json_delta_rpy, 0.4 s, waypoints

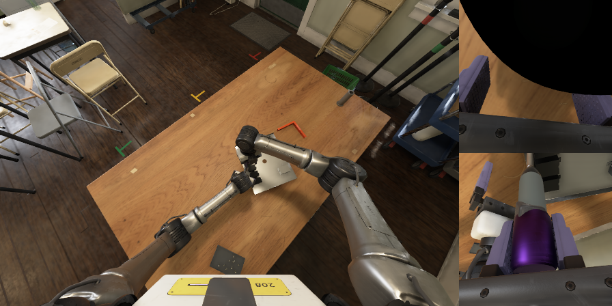R 437 -94 202, -22 -16 -96, 37 -93 7, 36. L 390 -77 64, 31 -15 -94, -42 -91 0, 94. Base. Head 0 69. Camera 216 0 883, 36 0 -93, 0 -100 0

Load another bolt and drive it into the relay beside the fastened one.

{"right": {"position": {"x": 0.0, "y": -0.7, "z": -1.3}, "rotation": {"roll": -0.8, "pitch": -1.0, "yaw": 0.1}, "grip": 0.29}, "left": {"position": {"x": -0.2, "y": -0.1, "z": -0.1}}}
